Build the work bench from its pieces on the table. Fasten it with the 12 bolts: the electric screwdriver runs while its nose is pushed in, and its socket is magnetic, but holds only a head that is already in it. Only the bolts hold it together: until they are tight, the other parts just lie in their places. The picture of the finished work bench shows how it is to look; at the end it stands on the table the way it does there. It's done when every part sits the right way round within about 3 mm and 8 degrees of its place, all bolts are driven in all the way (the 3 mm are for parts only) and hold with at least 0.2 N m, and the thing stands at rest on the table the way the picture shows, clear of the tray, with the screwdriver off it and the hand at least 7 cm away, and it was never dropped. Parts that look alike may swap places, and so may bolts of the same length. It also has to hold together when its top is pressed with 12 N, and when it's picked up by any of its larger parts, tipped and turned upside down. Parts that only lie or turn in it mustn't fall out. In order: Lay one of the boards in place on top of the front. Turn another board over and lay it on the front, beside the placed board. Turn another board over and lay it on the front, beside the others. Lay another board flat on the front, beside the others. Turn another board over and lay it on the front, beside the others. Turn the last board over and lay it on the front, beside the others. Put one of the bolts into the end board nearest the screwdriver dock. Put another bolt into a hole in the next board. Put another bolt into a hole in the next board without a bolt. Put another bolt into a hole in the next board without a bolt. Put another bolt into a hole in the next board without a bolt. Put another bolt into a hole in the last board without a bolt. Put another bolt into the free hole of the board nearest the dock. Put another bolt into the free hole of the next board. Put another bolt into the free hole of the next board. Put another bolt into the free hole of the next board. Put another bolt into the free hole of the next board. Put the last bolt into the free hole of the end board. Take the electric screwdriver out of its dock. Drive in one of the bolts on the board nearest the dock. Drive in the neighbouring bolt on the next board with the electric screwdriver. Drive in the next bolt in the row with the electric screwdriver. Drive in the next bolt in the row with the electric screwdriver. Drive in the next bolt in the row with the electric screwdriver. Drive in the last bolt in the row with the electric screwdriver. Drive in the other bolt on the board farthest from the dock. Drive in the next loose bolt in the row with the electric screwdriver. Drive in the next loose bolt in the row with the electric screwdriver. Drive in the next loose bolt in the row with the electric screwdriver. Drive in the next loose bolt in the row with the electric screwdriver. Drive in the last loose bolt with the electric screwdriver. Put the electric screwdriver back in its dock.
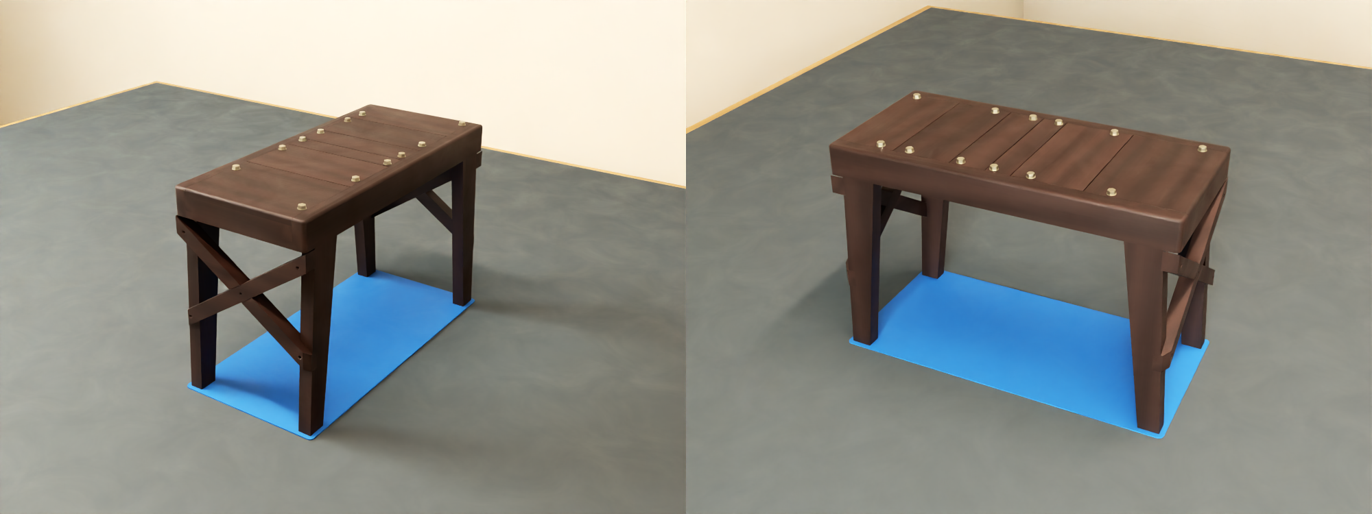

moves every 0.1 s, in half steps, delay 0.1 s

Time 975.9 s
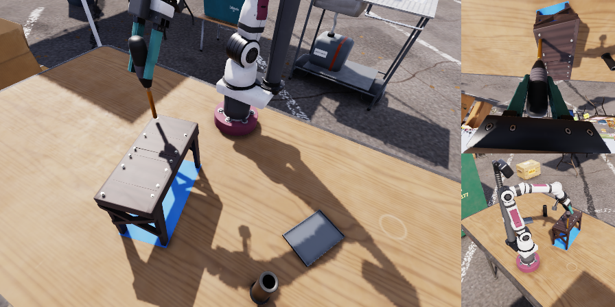C549 R455572364473587458585501448035

R487498441
R491498459
R495496480
hold
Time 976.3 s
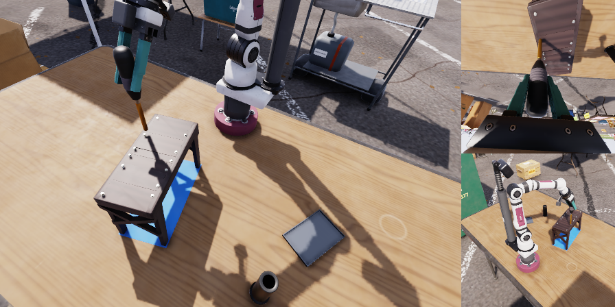C549 R452572352473587458585501448035

R500498500
hold
hold
hold
R500498500
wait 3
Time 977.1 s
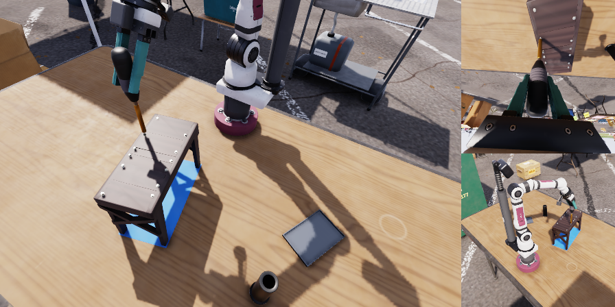C549 R452571351473586457585501448035

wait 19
R500500500
R500504500
R500508500
R500508500
R500508500
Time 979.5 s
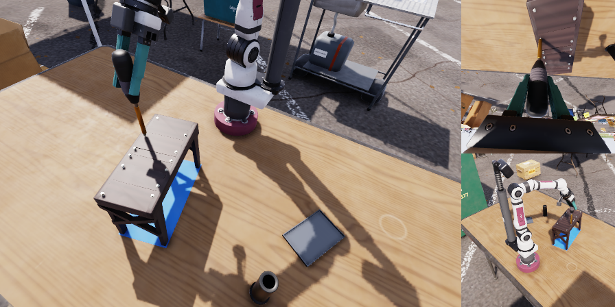C549 R452573351473586457585501448035

R500510500
R500512500
R502510499
R500510500
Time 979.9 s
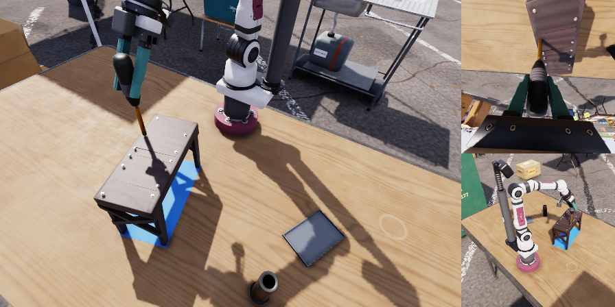C549 R452574351473586457585501448035

R500510500
R500510500
hold
hold
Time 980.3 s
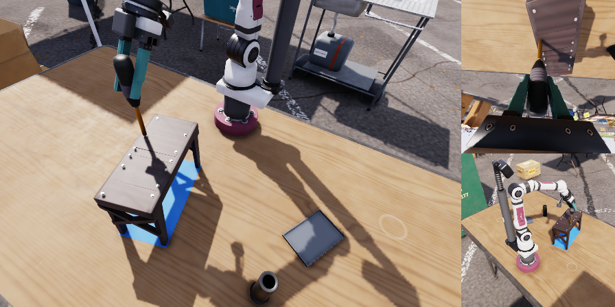C549 R452575351473586457585501448035

hold
hold
hold
R501508502
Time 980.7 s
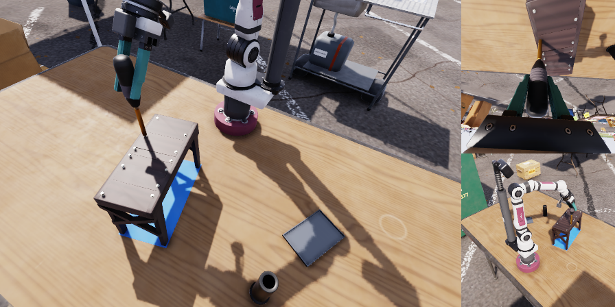C549 R452575351473586457585501448035

R501510502
hold
hold
hold
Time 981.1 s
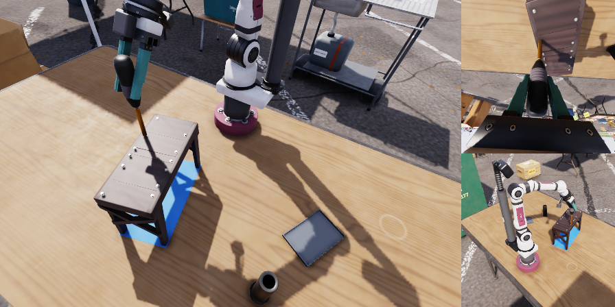C549 R452575351472586457585501448035

hold
hold
R500508500
hold
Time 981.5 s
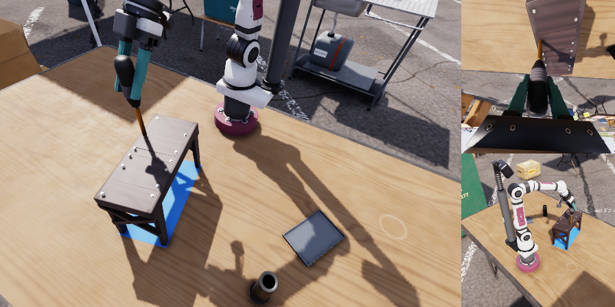C549 R452575351472586457585501448035

R500508500
hold
hold
hold
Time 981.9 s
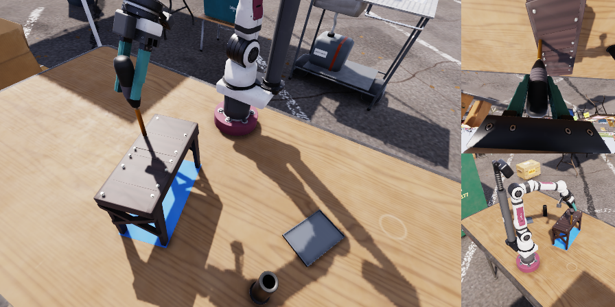C549 R452575351473586457585501448035

hold
hold
hold
hold
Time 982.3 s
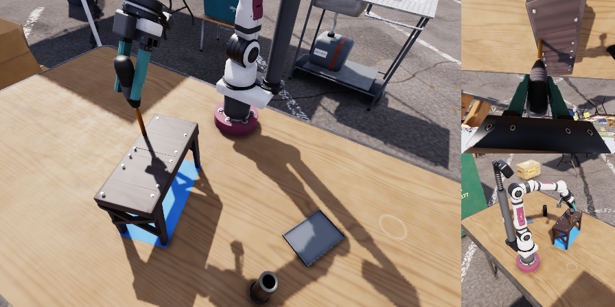C549 R452575351473586457585501448035

hold
hold
hold
R500508500
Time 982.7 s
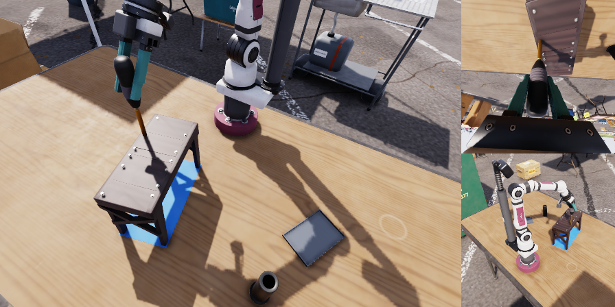C549 R452576351473586457585501448035

hold
hold
R500508500
hold
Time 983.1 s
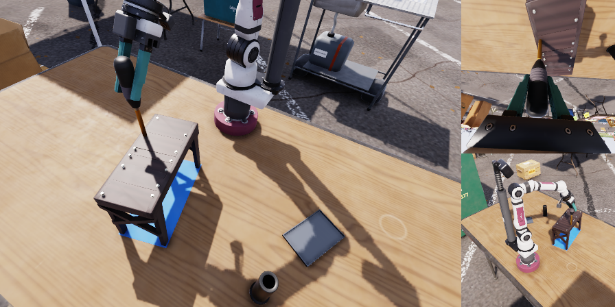C549 R452576351473586457585501448035

hold
hold
hold
R500508500
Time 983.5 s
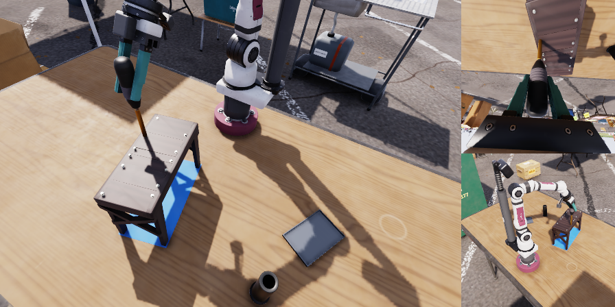C549 R452576351473586457585501448035

hold
hold
hold
hold
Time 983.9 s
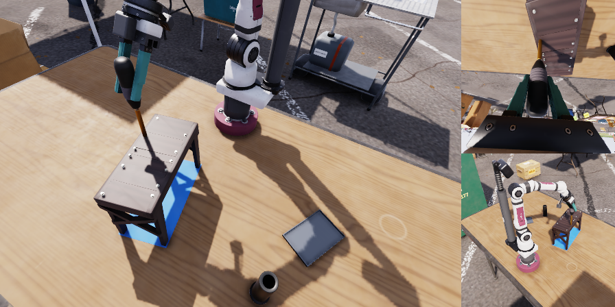C549 R452576351473586457585501448035

hold
R501508502
hold
hold
R500508500
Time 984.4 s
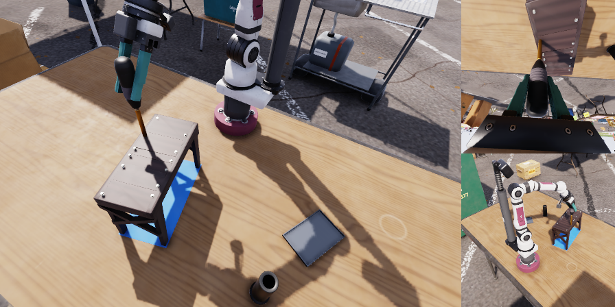C549 R452576351472586456585501448035

hold
R500510500
hold
hold
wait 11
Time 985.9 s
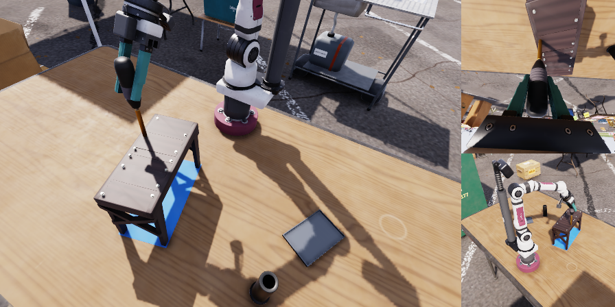C549 R452576351472586457585501448035

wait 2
R500508500
R500506500
R500500500
R500496500
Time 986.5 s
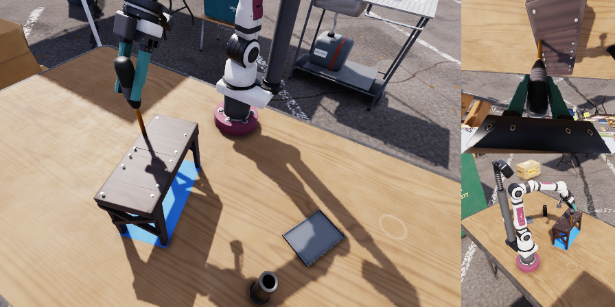C549 R452576351473586457585501448035

R500494500
R500494500
R500488500
R500480500
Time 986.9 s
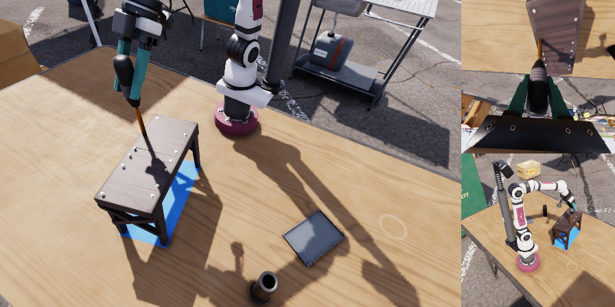C549 R452575351473586457585501448035

R498480488
R491486464
R487490450
R488496451
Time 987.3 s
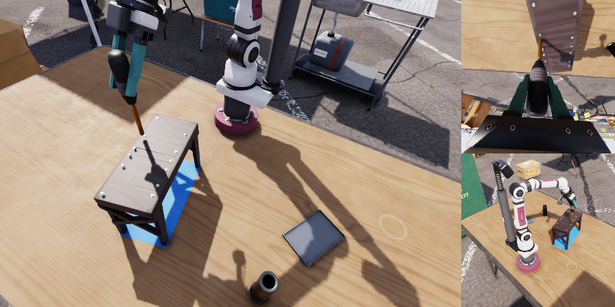C549 R451571346473587458585501448035

R493498463
R496498481
hold
hold
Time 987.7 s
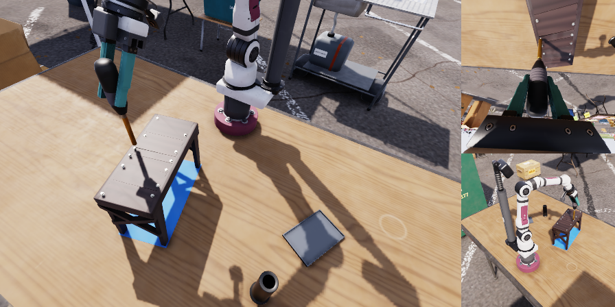C549 R449571339473586457585501448035

R500498500
hold
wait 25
R500502500
R500504500
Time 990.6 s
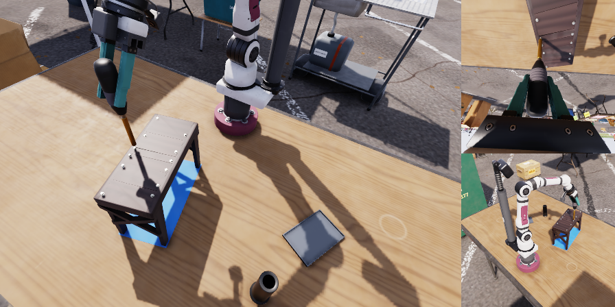C549 R449571339473586457585501448035

R501508502498500501500
R501510502
R500508500
R500508500
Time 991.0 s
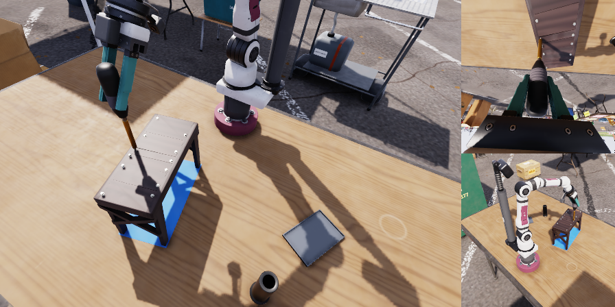C549 R449573339472586456585501448035

R501510502
R499512503
R498512501
R500512500
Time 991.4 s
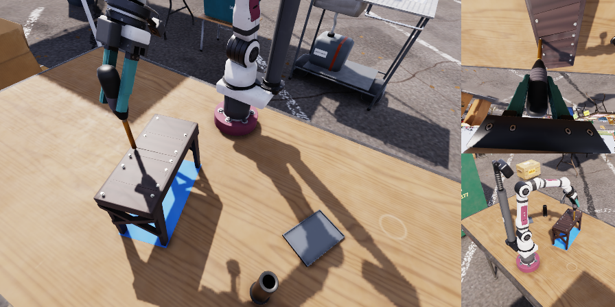C549 R449574339472585456585501448035

R500512500
R500512500
hold
R500512500
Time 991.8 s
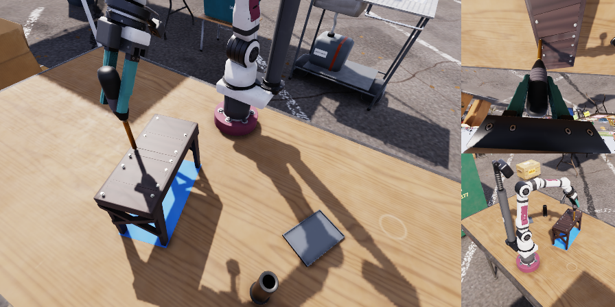C549 R449575339472586456585501448035

hold
hold
hold
hold
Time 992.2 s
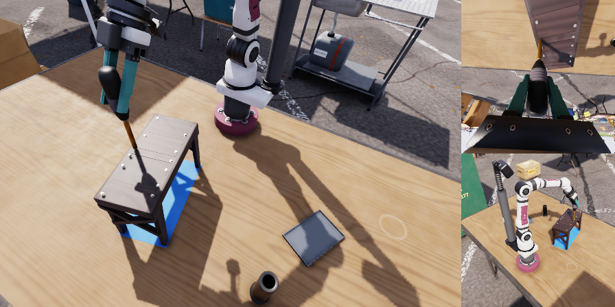C549 R449575339473586456585501448035

hold
hold
hold
hold
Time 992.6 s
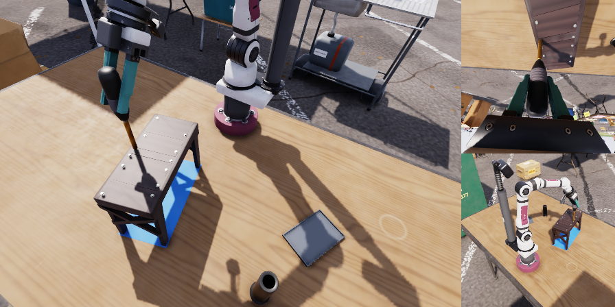C549 R449575339473586456585501448035

hold
hold
hold
R499510498
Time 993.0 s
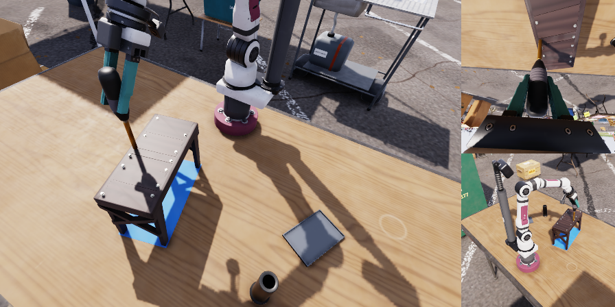C549 R449575339473586457585501448035

hold
hold
hold
hold
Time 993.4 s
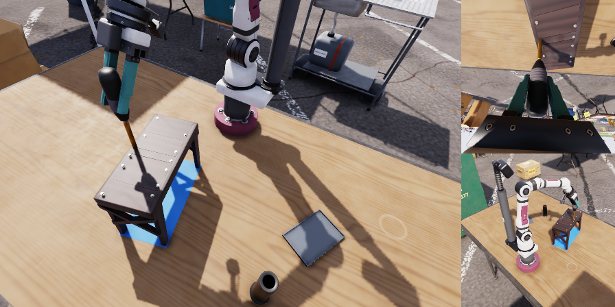C549 R449575339473586457585501448035

hold
hold
hold
hold
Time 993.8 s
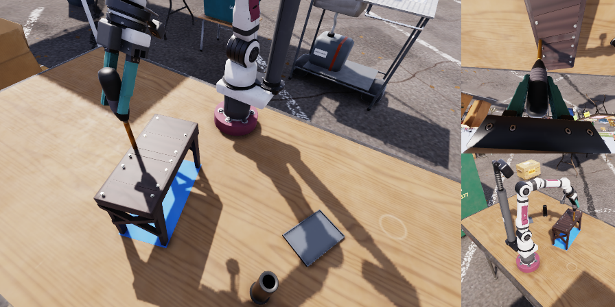C549 R449575339473586457585501448035

hold
R500508500
hold
R499508498
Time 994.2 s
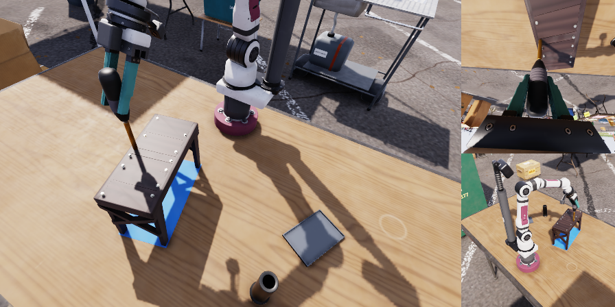C549 R449576339473586456585501448035

hold
hold
R500508500
hold
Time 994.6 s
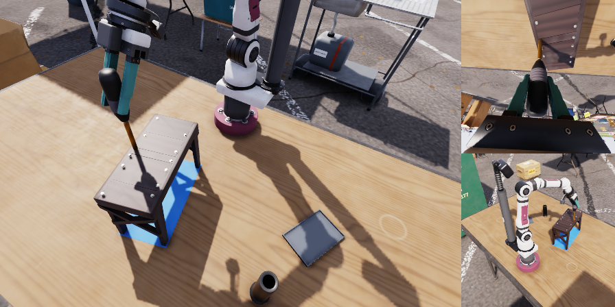C549 R449576339473586457585501448035

hold
hold
R500508500
hold
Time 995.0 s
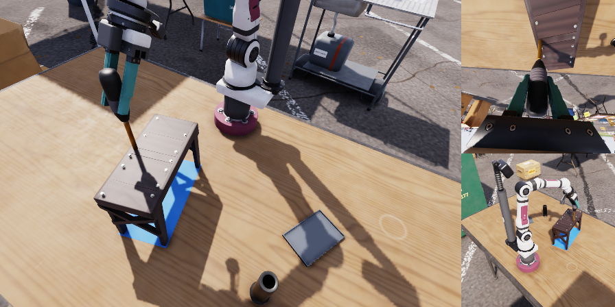C549 R449576339473586456585501448035

R500508500
hold
hold
hold
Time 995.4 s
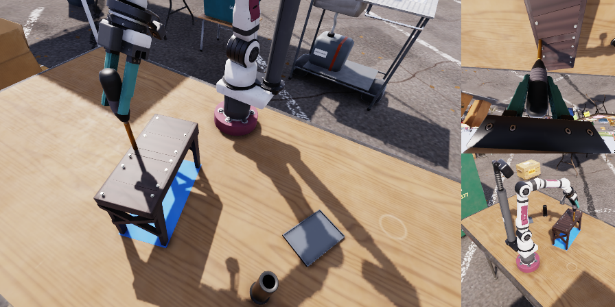C549 R449576340472586456585501448035

hold
R502508499
R500508500
hold
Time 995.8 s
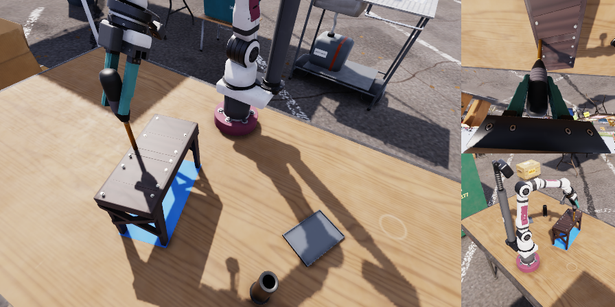C549 R449576339472586456585501448035

R500510500
hold
hold
hold
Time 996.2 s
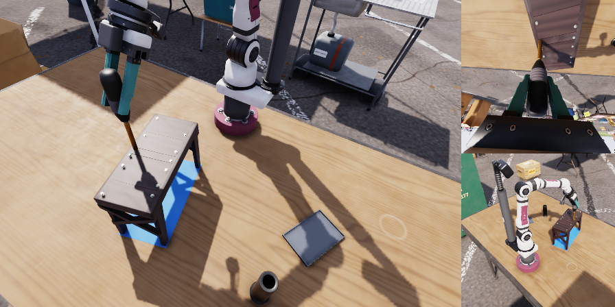C549 R449576340472586456585501448035

hold
hold
hold
hold
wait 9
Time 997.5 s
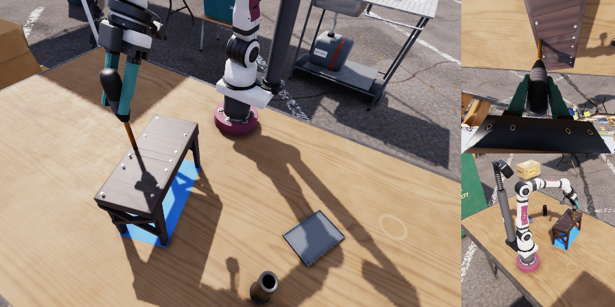C549 R449576340472586456585501448035

hold
hold
R502508499
R502504499
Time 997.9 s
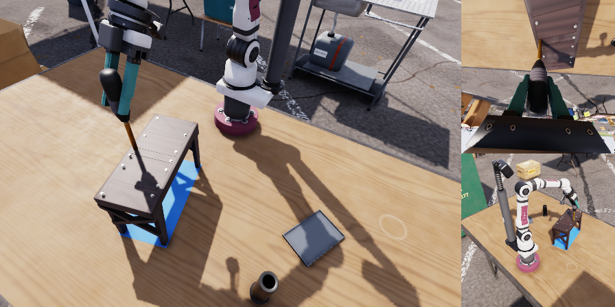C549 R449576340472586456585501448035

R500500500
R500496500
R500494500
R502494499
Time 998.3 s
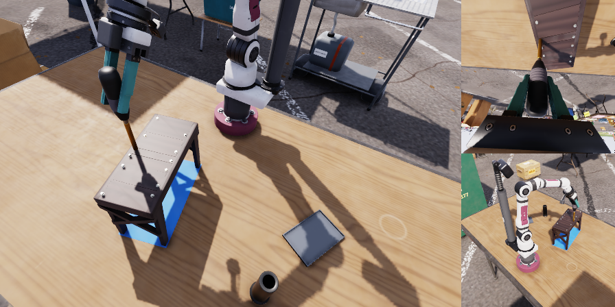C549 R449575340472586456585501448035

R500486496
R498478488
R495480480
R492488474
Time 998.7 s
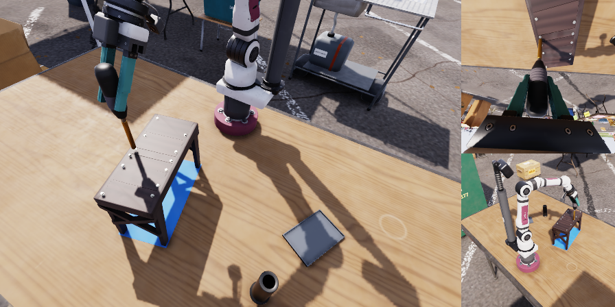C549 R449572338472586457585501448035

R493494479
R498498488
R501498497
hold
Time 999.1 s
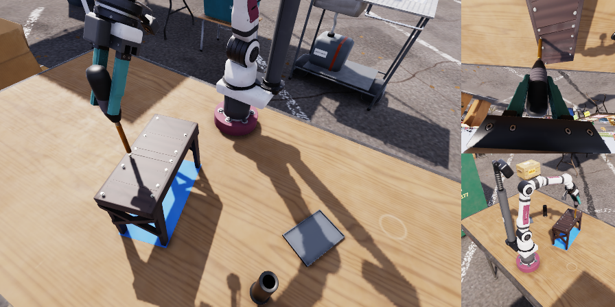C549 R448571334472586457585501448035

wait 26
R500500500
R500502500
R500504500
R499508498
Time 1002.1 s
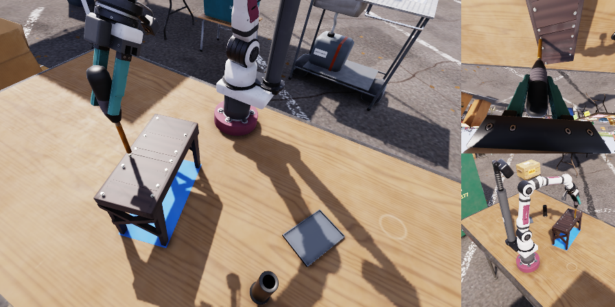C549 R448572334472586456585501448035

R499510498
R500508500
R501508502
R501512502
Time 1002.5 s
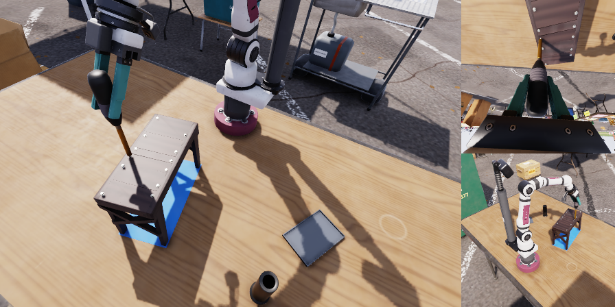C549 R448573334472585456585501448035

R501514502
R500514500
hold
R500512500
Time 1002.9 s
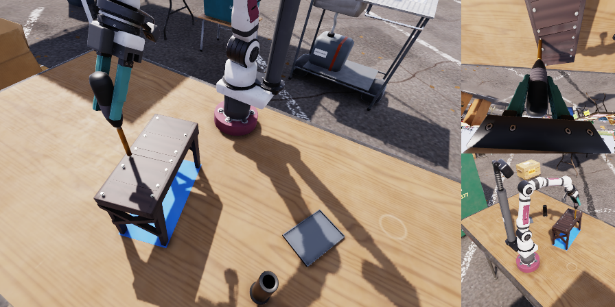C549 R448574334472585456585501448035

hold
hold
hold
hold
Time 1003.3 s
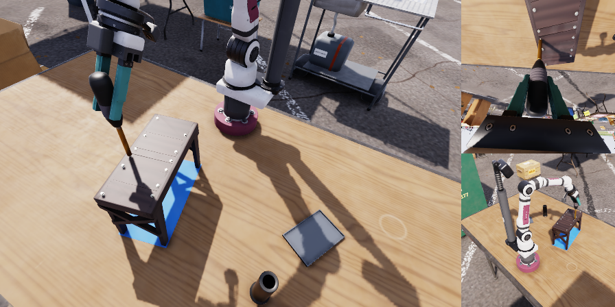C549 R448574334472585456585501448035

R500514500
hold
hold
hold
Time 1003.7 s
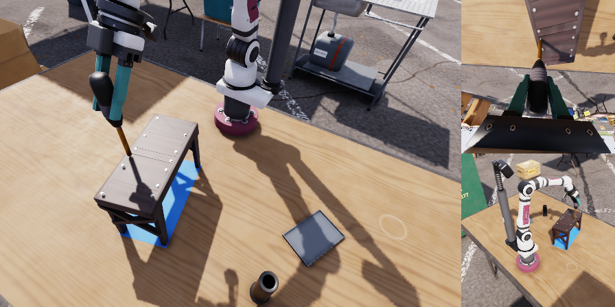C549 R448574334472585456585501448035

hold
hold
hold
R500516500
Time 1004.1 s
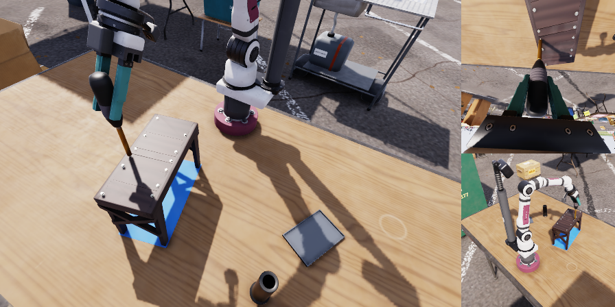C549 R448574334472585456585501448035

hold
hold
hold
R499516498
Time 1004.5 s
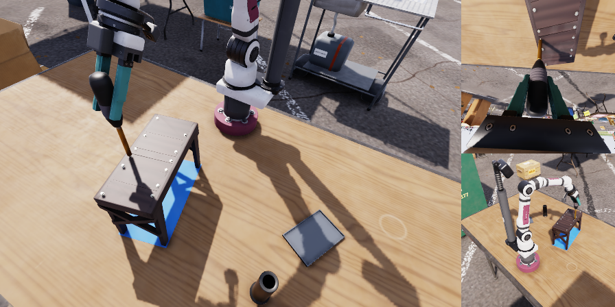C549 R448574334472585456585501448035

hold
hold
hold
R500514500
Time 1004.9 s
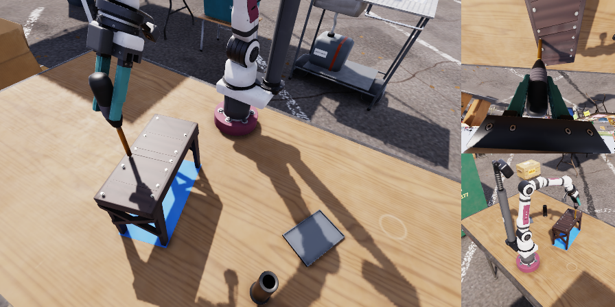C549 R448575334472585456585501448035

hold
hold
hold
hold
